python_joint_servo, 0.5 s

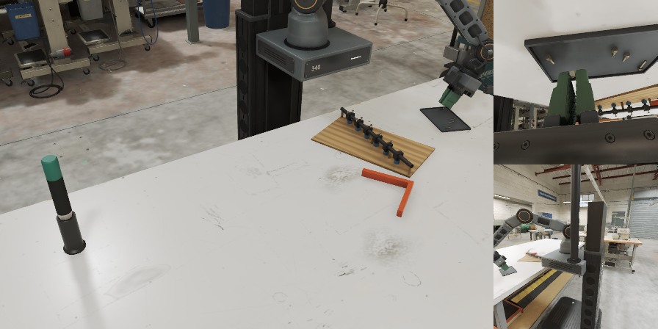R joints -38 65 72 -17 68 154, 471 260 45, -13 -45 -88, 96 -27 -1, 6. Torso joints 525. Base. Camera 1317 -970 732, -71 41 -57, 50 86 -1
arm.servo_j([-0.671, 1.132, 1.251, -0.303, 1.184, 2.689])
arm.gripper.move(0.006)
torso.move(0.525)
base.move(0.000, 0.000, 0.000)

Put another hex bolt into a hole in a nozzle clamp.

arm.servo_j([-0.618, 1.075, 1.296, -0.236, 1.206, 2.579])
arm.gripper.move(0.000)
